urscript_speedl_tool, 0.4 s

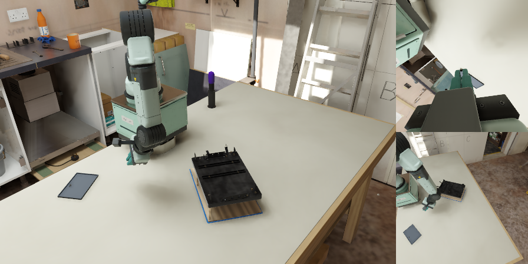R -270 721 1059, -46 76 45, 22 59 -77, 6. Camera 838, -2 50 87, 100 3 0

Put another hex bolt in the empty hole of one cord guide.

speedl(in_tool([0.184, 0.034, -0.142, -0.70, 0.06, -1.51]), a=5)
rq_move(255)
